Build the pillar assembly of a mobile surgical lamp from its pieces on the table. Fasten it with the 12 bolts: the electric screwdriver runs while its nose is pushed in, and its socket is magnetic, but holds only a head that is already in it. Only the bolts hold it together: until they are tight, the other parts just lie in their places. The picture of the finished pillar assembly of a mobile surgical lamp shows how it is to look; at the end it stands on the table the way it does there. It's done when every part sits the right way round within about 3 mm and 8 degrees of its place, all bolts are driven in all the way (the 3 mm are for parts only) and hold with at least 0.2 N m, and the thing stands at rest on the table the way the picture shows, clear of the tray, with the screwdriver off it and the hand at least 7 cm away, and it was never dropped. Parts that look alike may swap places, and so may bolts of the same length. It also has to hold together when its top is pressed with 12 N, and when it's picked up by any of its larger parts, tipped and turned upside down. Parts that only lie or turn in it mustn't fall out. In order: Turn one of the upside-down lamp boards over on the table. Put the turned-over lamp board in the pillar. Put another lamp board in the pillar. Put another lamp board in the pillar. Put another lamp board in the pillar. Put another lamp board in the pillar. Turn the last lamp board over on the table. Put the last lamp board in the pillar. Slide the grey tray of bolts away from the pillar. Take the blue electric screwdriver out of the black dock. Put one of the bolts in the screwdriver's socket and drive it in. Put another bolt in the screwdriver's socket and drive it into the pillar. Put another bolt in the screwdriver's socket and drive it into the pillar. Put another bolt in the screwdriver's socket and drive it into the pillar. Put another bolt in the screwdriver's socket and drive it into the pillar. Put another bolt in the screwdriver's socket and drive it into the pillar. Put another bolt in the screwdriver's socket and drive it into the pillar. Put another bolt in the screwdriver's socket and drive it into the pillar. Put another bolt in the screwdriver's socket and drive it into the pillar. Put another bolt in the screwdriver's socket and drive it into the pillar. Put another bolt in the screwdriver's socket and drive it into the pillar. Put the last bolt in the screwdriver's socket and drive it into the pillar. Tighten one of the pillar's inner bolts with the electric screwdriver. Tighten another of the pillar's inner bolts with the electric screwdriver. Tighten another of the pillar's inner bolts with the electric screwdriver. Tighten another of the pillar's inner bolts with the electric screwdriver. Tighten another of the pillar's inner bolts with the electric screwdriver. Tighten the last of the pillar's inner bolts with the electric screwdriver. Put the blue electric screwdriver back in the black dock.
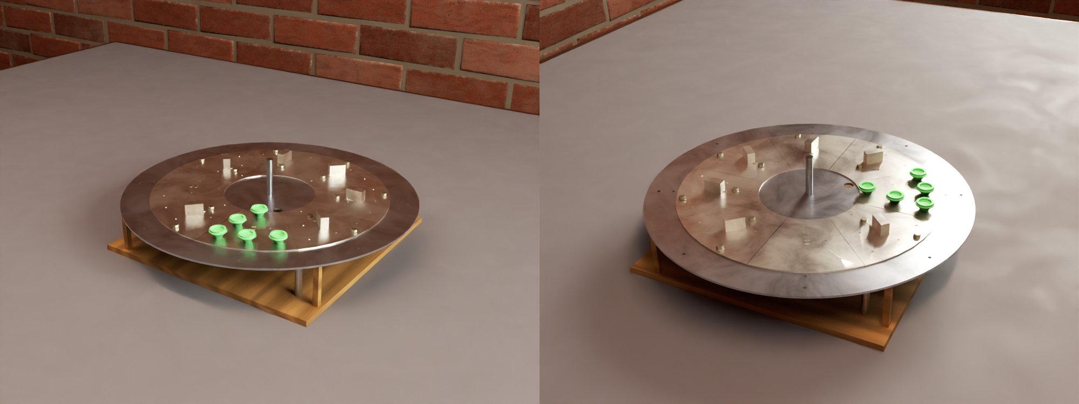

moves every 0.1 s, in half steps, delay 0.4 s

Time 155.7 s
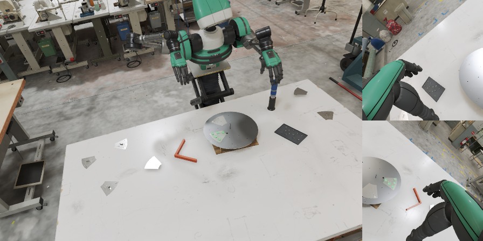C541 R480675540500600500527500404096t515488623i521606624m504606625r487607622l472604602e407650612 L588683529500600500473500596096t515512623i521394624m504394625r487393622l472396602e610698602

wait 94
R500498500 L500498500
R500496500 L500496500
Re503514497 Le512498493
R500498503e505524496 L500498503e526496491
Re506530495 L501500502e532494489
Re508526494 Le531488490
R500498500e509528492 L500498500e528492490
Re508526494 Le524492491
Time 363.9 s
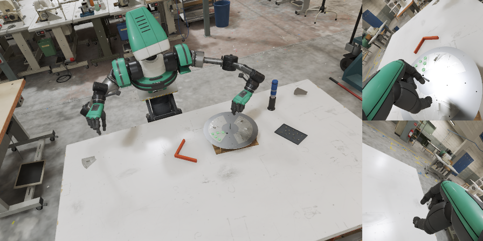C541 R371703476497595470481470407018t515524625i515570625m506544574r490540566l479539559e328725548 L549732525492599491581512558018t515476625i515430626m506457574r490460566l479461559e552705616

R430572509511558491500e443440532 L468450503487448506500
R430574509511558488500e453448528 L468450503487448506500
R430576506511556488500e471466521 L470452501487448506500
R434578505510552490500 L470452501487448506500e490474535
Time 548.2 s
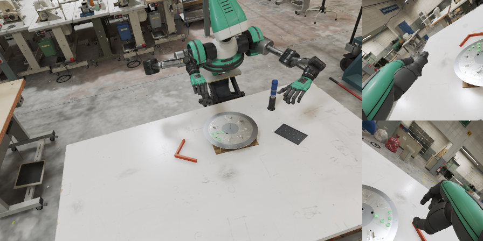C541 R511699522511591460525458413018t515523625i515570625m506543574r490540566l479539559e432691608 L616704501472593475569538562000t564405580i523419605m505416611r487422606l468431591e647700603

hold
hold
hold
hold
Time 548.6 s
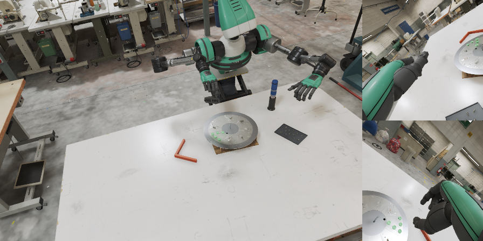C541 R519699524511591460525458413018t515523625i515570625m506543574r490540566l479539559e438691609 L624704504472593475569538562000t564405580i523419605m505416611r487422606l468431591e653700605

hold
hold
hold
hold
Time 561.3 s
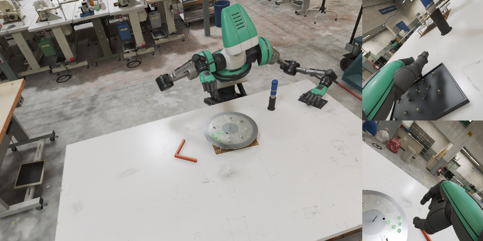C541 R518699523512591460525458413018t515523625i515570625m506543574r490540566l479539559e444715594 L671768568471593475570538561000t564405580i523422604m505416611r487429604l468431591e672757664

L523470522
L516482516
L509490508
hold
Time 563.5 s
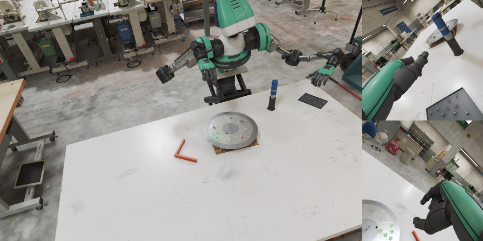C541 R518681524512591460525458413018t515523625i515570625m506543574r490540566l479539559e448704593 L676737573471593475570538561000t564405580i523420605m505416611r487422605l468431591e671735662

hold
hold
hold
hold
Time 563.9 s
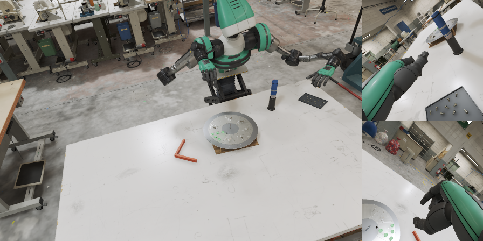C541 R518682524512591460525458413018t515523625i515570625m506543574r490540566l479539559e448704593 L677737573471593475570538561000t564405580i523420605m505416611r487422605l468431591e671735662

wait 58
Rt500496501i501506501m500500505r500500502
Rt500485502i502518502m499506524r499499516l501498507
Rt500475501i503525501m498531544r498513541l500502529
Rt501474498i505524498m498553541r497543552l496528546
Rt501481497m499548523r498566534l493560534
Rt500489497i503509498m500527505r500546512l493560510
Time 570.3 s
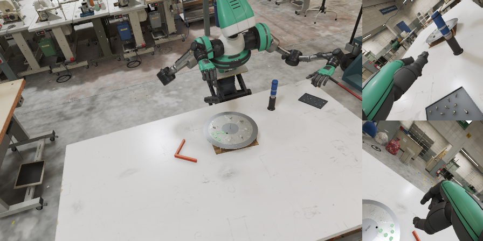C541 R518681524512591460525458413023t515521625i515574626m506543579r490540568l479539560e448704593 L677737573471593475570538561000t564405580i523420605m505416611r487422605l468431591e671735662

Ri501506499m500514500
Rm500509499r500509499
Rt500499500l500503498
Rt500499500
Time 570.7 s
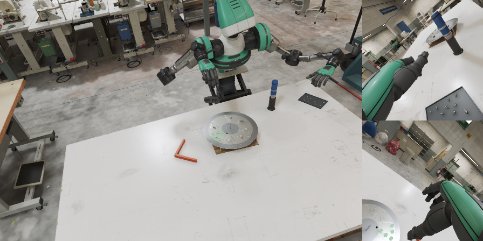C541 R518681524512591460525458413087t516493625i520600625m504591626r487581623l476569608e448704593 L677737573471593475570538561000t564405580i523420605m505416611r487422605l468431591e671735662

Li500503499m500504499r500504499l500503499
R507500502504494507500 L497494500500496500500i499517490m500518489r501517489l502513490
R518502503506486516500 L495488497500490500500i499524479m500526477r501525477l502519481
R529502504509478526500 L493484495500486500500i500518481l502514483
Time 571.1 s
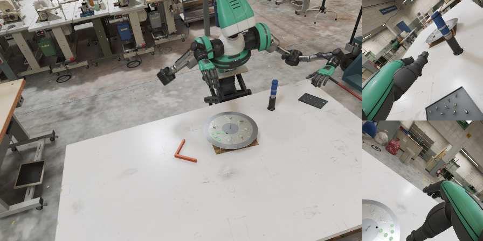C541 R518681524512591460525458413096t515488623i521604625m504606625r488606622l472603603e448704593 L677737573471593475570538561000t564405580i523420605m505416611r487422605l468431591e671735662

R542504507511470535500 L492480496498484501500t500499500i501501499m502501499r500501499l499501499
R549506509510464541500 L489478496498482501500t499499500i500501499m501501499r500501499l500500499
R553506511507460543500 L488474495498478501500t497498500i500501499m501501499r500501499l500500499
R556506511502458543500 L485470494498474501500t496498499i500501498m500501498r500501498l500501499
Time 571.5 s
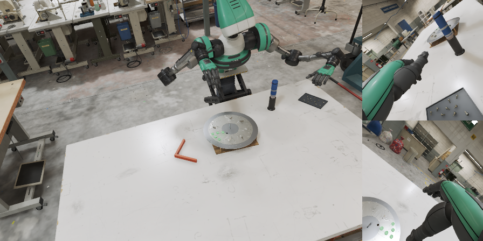C541 R521682524507593463534463414096t515488623i521604625m504606625r488607622l472601604e453703588 L676735572473593474567538564000t564405580i521441589m503439593r488444588l471448576e671735663

R556508514498454541500 L483466496498474501500i500501499m500501498r500501499l500501499
R554510515490452535500 L483464496498472501500t497499499i500501499r500501499
R554510515482452528500 L482466494497470500500t496498499
R554510518475452520500 L484466493497470500500t495498499
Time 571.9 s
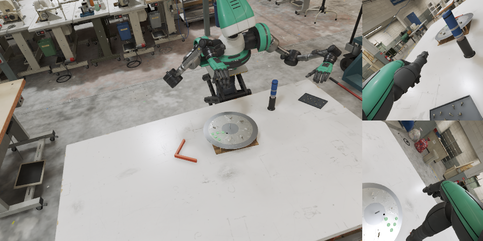C541 R529683526490595469561481423096t515488623i521604625m504606625r488607622l472601604e462700579 L674731571476592470558538572000t563404580i522443586m505441590r488446585l471449574e670736665

R551510520470450514500 L484466493498472501500i500501499m500501499
R548512520468448508500 L483464496498472501500
R545512517467450507500 L483464496499470498500t499500500
R544512516466450502500 L482464494499470498500t499500500i500501499m500501499
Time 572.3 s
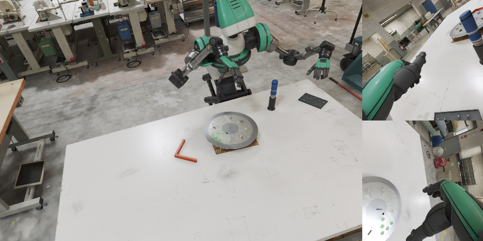C541 R541685528478587456587497450096t515488623i521604625m504606625r488607622l472601604e470699573 L671723569482592465541539582000t559402579i522444585m505442588r488447584l471450573e669737669

R546512514466450500500 L482464491497472500500
R546512514466450497500 L482464491498472501500
R544512513468450496500 L482466491498470501500i500501499m500501499e513484484
R541512512466450494500 L482468491498470501500
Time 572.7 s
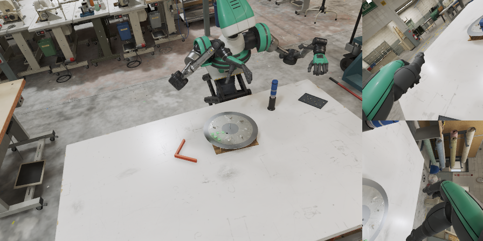C541 R552687531492572431599498486096t515488623i521604625m504606625r488607622l472601604e468703575 L668716568490592461522540589000t555400578i522445584m505443588r488447584l471451573e670736670

R539512512466450494500 L484468493497472500500
R539510512465448492500 L486468496499476498500i500501499m500501499
R539508509467450491500 L488472495500478500500
R539510507468452493500 L488478495500482500500
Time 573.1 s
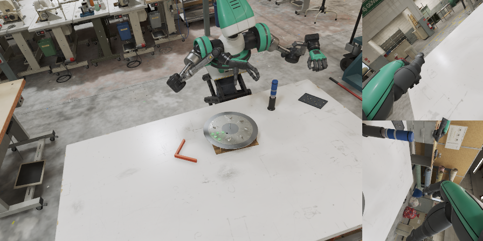C541 R564689534525550417596499528096t515488623i521604625m504606625r488607622l472601604e463712581 L664708566500591459500541591000t554400578i522446583m505444586r488447584l471451573e673732667

R538512505470456491500 L489482496500484500500i500500499m500501499
R532510504475464492500 L492484496499488498500
R524506504481472495500 L496486498497490500500
R514504504487484497500 L499492498i500500499m500500499
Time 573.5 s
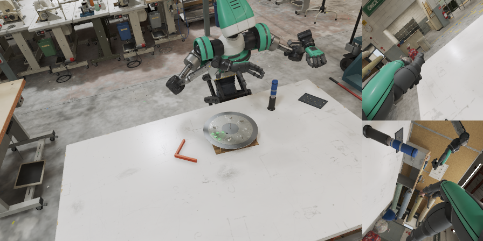C541 R573690537554530421582504558096t515488623i521604625m504606625r488607622l472601604e462716583 L662702565507591459485542590000t554400578i522447582m505445585r488447584l471451573e676727664

R505502503494494499500 L500496500500498500500
hold
Li500500499m500500499
hold
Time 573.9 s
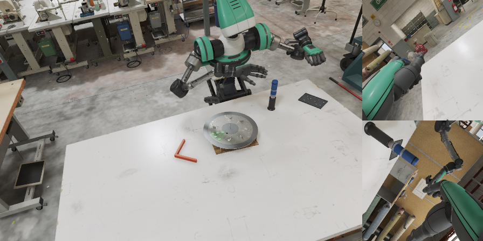C541 R580691538575513435563512576096t515488623i521604625m504606625r488607622l472601604e468724583 L660699564511591459476542587000t554400578i522447581m505446585r488447584l471451573e678724661

hold
Lt510504502i500499500m500499501r500501496l500501498 B498502500
B492508500
Lr500501497l500501497 B483516500
Lr500501498 B475523500
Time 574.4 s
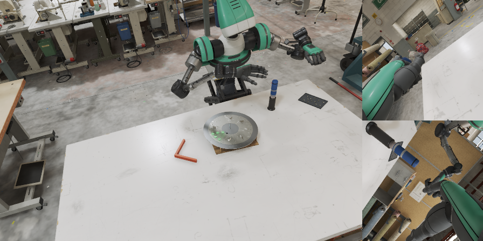C541 R581692538577512437561514578096t515488623i521604625m504606625r488607622l472601604e469724583 L660698564511591459476542587000t554400578i522447580m505446583r488447584l471451573e678723660

B469529500
R502496506500500500500 B465533500
B464534500
B466533500
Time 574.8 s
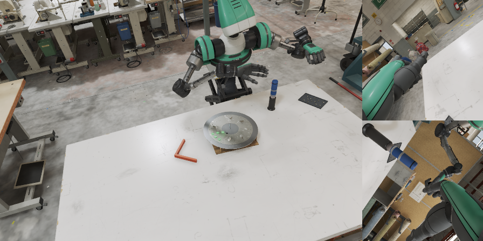C541 R584692544577512437561514578096t515488623i521604625m504606625r488607622l472601604e471724587 L663699569511591460476542587000t564404580i522446580m505445584r488448580l471452570e680723665

B469530499
B474524499
B482517500
B491509501
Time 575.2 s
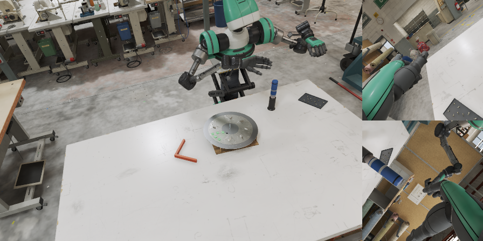C541 R595691565577512437561514578096t515488623i521604625m504606625r488607622l472601604e482724609 L674698590511591459476542587000t564404580i522446580m505445584r488449579l471452569e692723687

R496504493
hold
hold
hold
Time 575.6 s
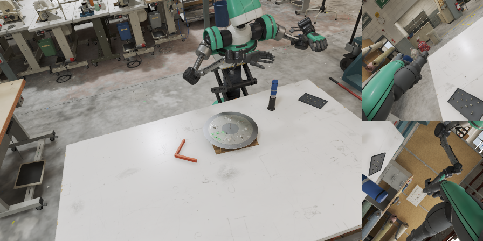C541 R600691575577512437562514578096t515488623i521604625m504606625r488607622l472601604e487724618 L679698600511590459476543587000t564404580i522446580m505445584r488449579l471452569e696723695

hold
hold
hold
hold
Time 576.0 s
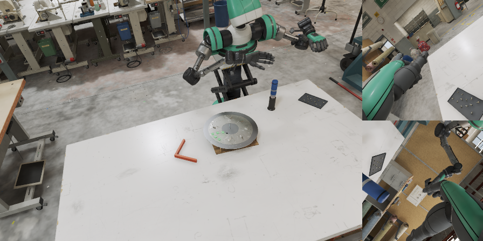C541 R600692574577512437561514578096t515488623i521604625m504606625r488607622l472601604e488724619 L679699600511591459476542587000t564404580i522446580m505445584r488449579l471452569e697723696

hold
hold
hold
R500510500
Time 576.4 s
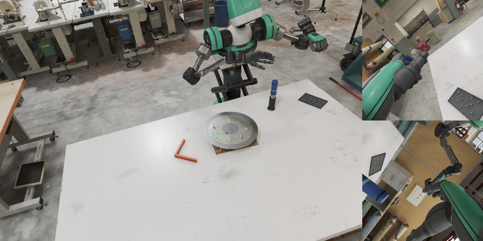C541 R600692574577512437561514578096t515488623i521604625m504606625r488607622l472601604e488724619 L679699600511591459476542587000t564404580i522446580m505445584r488449579l471452569e697723696

R498532501
R497556503
R498578504
R498594504
R495604507
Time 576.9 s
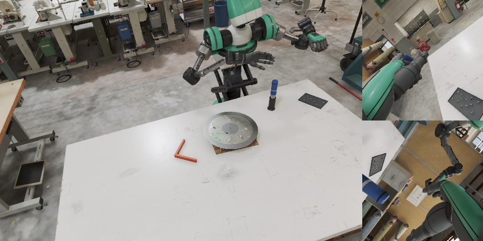C541 R600695575577512437561514578096t515488623i521604625m504606625r488607622l472601604e487726620 L679698600511591459476542587000t564404580i522446580m505445584r488449579l471452569e697723696

R492604506e483530542
R494596505
R494582502
R496562501501500502500
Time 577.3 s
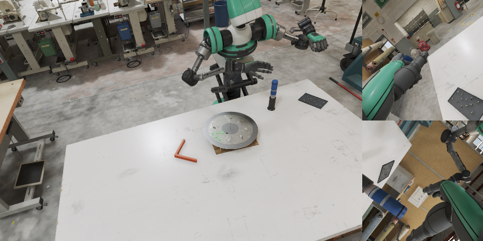C541 R600711575577512437561514578096t515488623i521604625m504606625r488607622l472601604e485731626 L679698600511591459476542587000t564404580i522446580m505445584r488449579l471452569e697723696

R497540500
hold
R500504500
hold
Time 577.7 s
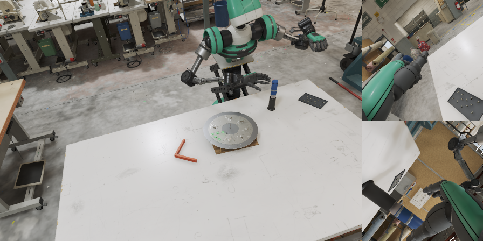C541 R598732576577512437561514578096t515488623i521604625m504606625r488607622l472601604e482739636 L679698600511591459476542587000t564404580i522446580m505445584r488449579l471452569e697723696

hold
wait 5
R500498500
R510496490
R524494475
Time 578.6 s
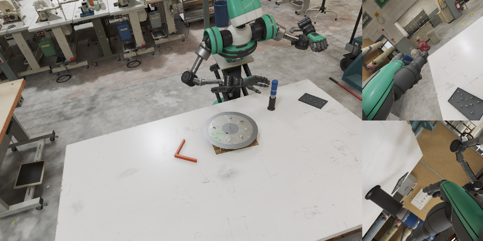C541 R598734576577512437561514578096t515488623i521604625m504606625r488607622l472601604e483740637 L679698600511591459476542587000t564404580i522446580m505445584r488449579l471452569e697723696

R539494462
R550492454
R557494450
R559498449
R556504451e562492462
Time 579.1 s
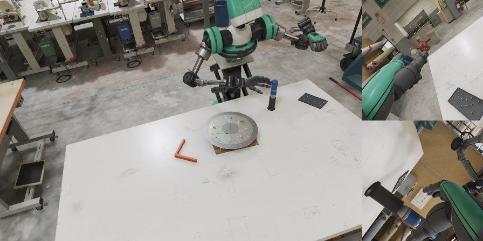C541 R601734573577512437561514578096t515488623i521604625m504606625r488607622l472601604e485740634 L679698600511591459476542587000t564404580i522446580m505445584r488449579l471452569e697723696

R550506454
R541504461
R530504473
R517502486
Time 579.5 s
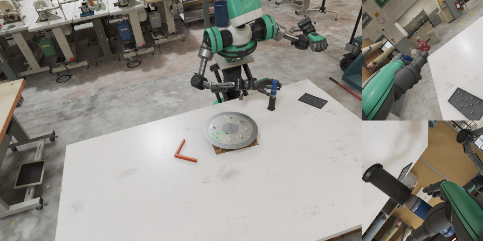C541 R615733560577512438561514578096t515488623i521604625m504606625r488607622l472601604e502741623 L679698600511591459476542587000t564404580i522446580m505445584r488449579l471452569e697723696

R506500495
hold
hold
hold
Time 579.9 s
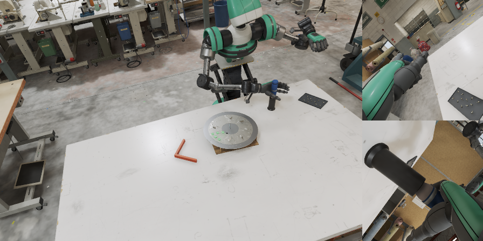C541 R622734554577512437561514578096t515488623i521604625m504606625r488607622l472601604e510740620 L679699600511591459476542587000t564404580i522446580m505445584r488449579l471452569e697723696

hold
Rt501503501i500495502m500499500
Rt506519504i500465500m501483499r500490501l500501499
Rt513542500i500438477m501447483r501457495l501480506
Rt516561487i500446446m501438454r502435468l505447495
Rt512552480i501478446m501460444r502446444l506439465
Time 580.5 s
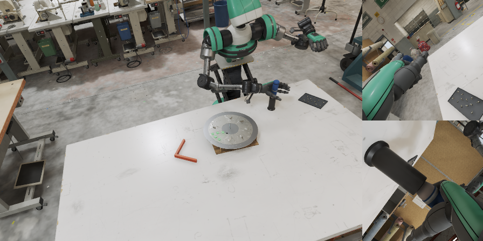C541 R622734554577512437561514578096t515488623i521604625m504606625r488607622l472601604e511740619 L679698600511591459476542587000t564404580i522446580m505445584r488449579l471452569e697723696

Rt505531482i500500468m501489461r502478447l503464446
Rt502512489i500503488m500499487r501497474l500492461
Rt502508492i500504490m500500490r500501488l499504484
Ri500505488m500500490r500502487l500504484
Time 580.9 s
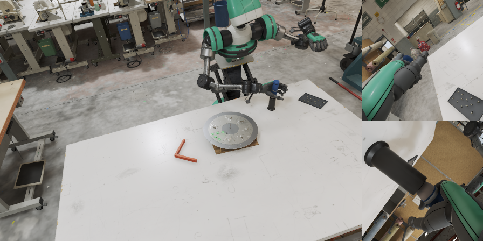C541 R622734554577513437561514578000t528531623i521540598m505552604r488559613l474573612e511740619 L679698600511591459476542587000t564404580i522446580m505445584r488449579l471452569e697723696

Rt499505497i500505487m500501488r500503486l500505483
R498492501t500502499i500506487m500501487r500504485l500506482
R498472504t499502499i500508487m501502486r500505484l500509482
R498444504i500508486m501503485r500506484l500510481
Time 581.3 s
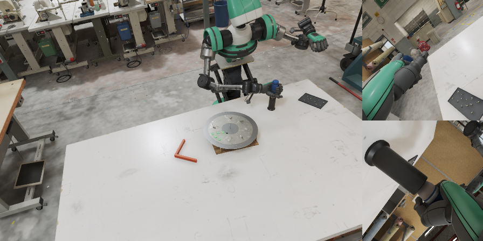C541 R622734554577512437561514578000t535560605i521537574m505539575r490534572l478533570e511740619 L679699600511591459476542587000t564404580i522446580m505445584r488449579l471452569e697723696

R498418501t499503498m501503485r500507482
R500404497t500503498i500508486m500504484l499509480
R500398497t500504498m500505483r500507482
R492400499501502502500t500504498i500508485m500505482r500507482l500508480e496454470
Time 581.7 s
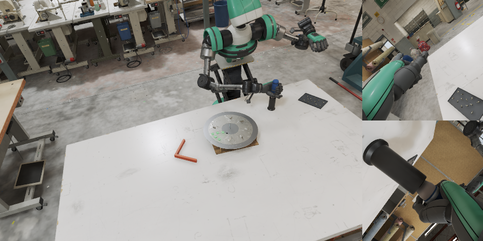C541 R622732554577512437561514578000t535561604i520537573m505538574r490534571l478533569e511739619 L679699600511591459476542587000t564404580i522446580m505445584r488449579l471452569e697723696

R471410496501508502500t499505497r500507481l500508479
R445430493498514501500t499506497m501505482
R421460490497518500500t499504498m501505481r500507481l500508479
R408484486499522498500
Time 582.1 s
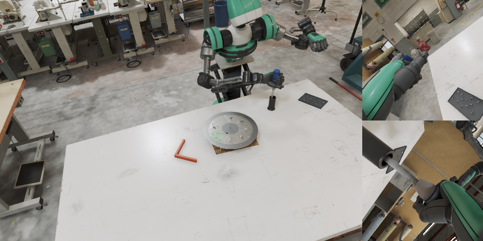C541 R622714554577512437561514578000t535562603i520537572m505538574r491533570l478532568e511732613 L679698600511591459476542587000t564404580i522446580m505445584r488449579l471452569e697723696

R402492485500524500500t499503498i501508485r500508481e420494532
R402496485500524500500m500505481r500508480l500509479
R405498485500524500500
R409502484498524501500i500508485m500505480l500509478
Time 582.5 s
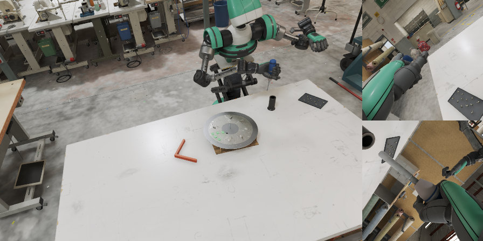C541 R609699551569511429570515570000t535563603i520536572m506537573r491532569l479531567e499727613 L679699600511591459476542587000t564404580i522446580m505445584r488449579l471452569e697723696

R415502485498524501500t499503498r499508479e434482542
R425502487500520500500
R441498489500514500500m500505479l500509478
R462496492500510500500l500509477
